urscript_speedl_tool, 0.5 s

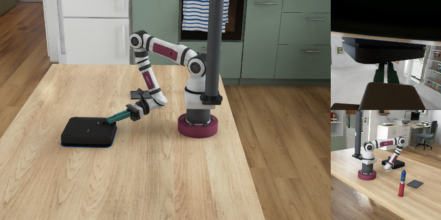R -219 837 1769, -82 13 -55, 56 0 -83, 6. Camera 893, 0 41 91, 100 -1 0

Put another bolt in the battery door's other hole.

speedl(in_tool([0.002, 0.000, 0.000, 0.00, 0.00, 0.00]), a=5)
rq_move(254)
